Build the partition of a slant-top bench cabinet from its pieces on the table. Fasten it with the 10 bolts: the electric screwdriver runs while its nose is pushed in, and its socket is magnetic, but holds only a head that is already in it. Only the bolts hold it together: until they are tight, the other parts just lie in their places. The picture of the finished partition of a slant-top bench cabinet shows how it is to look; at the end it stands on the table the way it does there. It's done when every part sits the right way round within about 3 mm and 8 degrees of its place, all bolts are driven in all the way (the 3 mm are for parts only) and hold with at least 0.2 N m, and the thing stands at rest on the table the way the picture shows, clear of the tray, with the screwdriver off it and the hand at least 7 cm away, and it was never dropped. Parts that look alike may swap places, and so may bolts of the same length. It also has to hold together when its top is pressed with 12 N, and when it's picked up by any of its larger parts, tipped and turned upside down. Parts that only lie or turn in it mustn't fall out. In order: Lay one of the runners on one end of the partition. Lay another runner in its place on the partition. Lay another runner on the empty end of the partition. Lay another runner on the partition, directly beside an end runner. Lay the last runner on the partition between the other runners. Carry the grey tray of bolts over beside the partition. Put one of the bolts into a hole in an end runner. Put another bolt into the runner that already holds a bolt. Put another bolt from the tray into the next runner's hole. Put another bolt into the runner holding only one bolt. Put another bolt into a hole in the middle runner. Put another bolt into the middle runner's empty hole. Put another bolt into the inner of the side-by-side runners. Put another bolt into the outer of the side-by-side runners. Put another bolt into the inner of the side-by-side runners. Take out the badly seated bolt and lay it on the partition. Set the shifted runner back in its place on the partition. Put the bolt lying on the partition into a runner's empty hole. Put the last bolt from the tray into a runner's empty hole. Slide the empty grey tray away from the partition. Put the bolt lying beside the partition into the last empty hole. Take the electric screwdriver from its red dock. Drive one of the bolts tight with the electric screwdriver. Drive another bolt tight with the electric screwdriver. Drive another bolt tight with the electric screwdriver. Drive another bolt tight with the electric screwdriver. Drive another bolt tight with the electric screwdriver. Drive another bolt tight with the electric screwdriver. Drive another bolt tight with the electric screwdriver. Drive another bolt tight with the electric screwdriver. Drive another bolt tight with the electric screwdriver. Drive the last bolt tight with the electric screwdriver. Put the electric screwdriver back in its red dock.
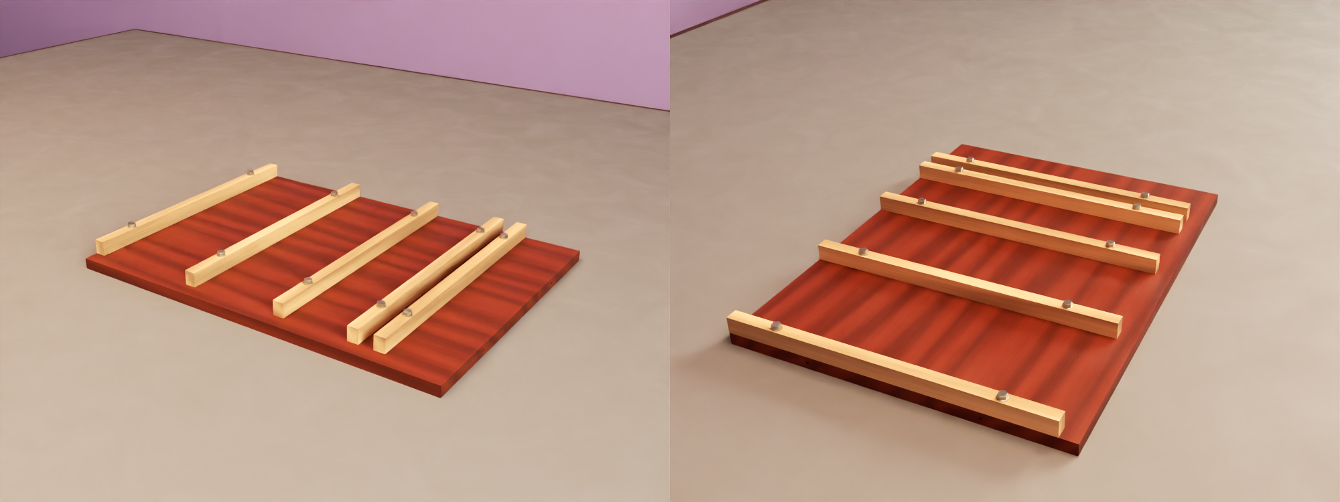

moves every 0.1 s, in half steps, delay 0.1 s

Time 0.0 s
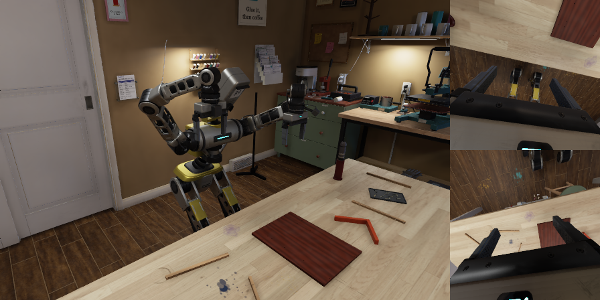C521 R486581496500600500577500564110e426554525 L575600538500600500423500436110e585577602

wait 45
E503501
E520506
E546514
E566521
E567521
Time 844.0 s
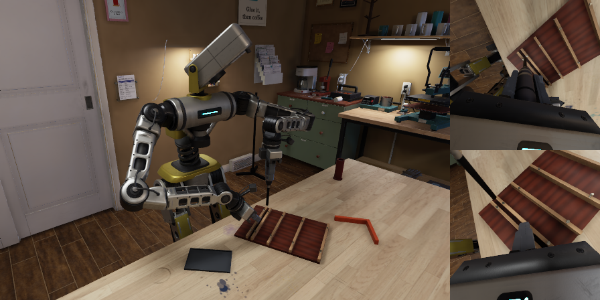C521 R532659479564570532545500411000e429610439 L543625500499600500518500402029e589581556

R493522503
R496522501
R498516500
R496520499
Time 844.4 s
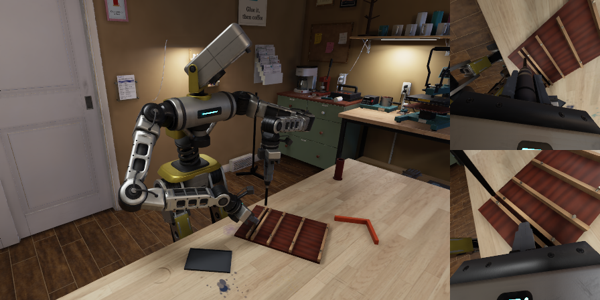C521 R531662479564570532545500411000e428611440 L543625500499600500517500402029e589581555

R493520497499500504500
R493522497
hold
hold
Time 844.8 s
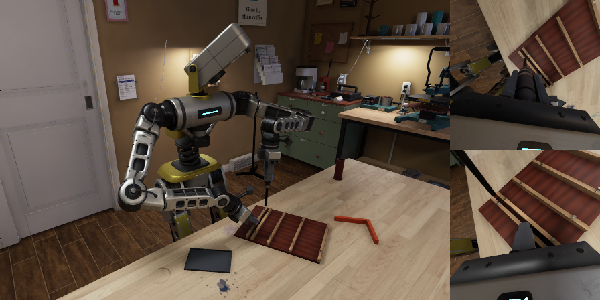C521 R531662479565569532545499411000e427611440 L543625501499600500517500402029e589581556

hold
hold
hold
hold
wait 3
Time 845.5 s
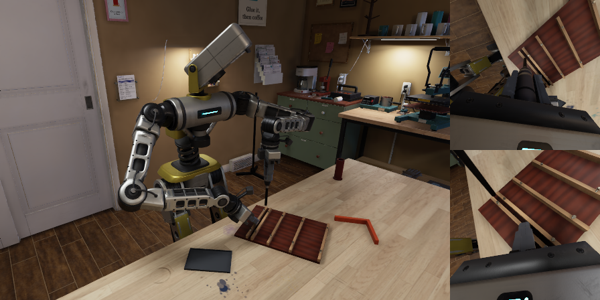C521 R531662479565569532545499411000e427611440 L543625501499600500517500402029e589581556

hold
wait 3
L500504498
L498510498
L494514499
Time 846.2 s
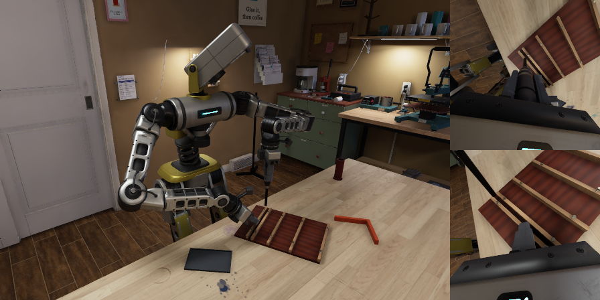C521 R531662479565569532545499411000e427611440 L543626500499600500517500402029e588582555

L494516499
L496514501
L500510500
L502506500
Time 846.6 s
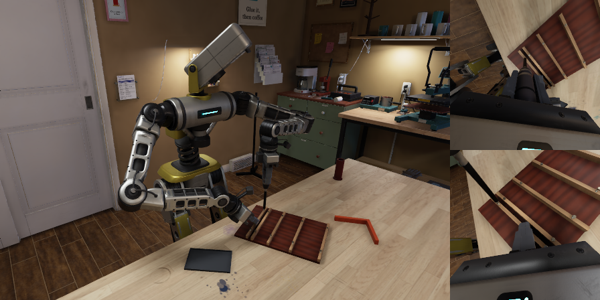C521 R531662479565569532545499411000e427611440 L541629501499600500517500402029e588583555

L502506498
L500508498
L498512498
L500514500
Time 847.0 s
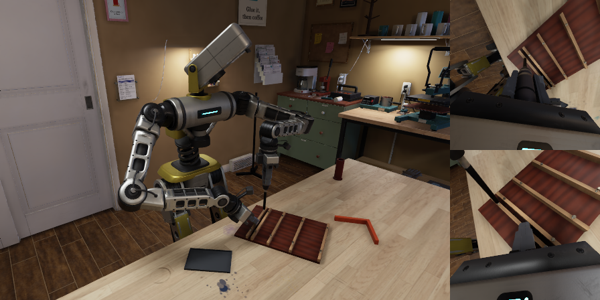C521 R531662479565569532545499411000e427611440 L541630500499600500517500402029e588584555

L500516500
L502516500
hold
hold
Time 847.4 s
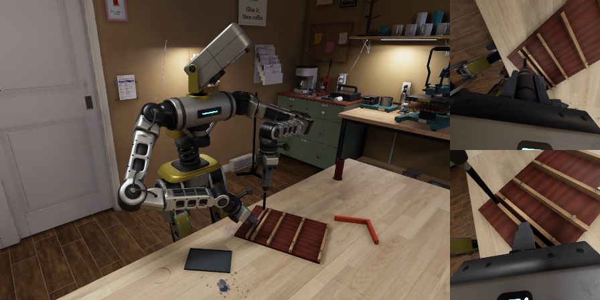C521 R531662479565569532545499411000e427611440 L541631500499600500517500402029e588585555

hold
hold
hold
hold
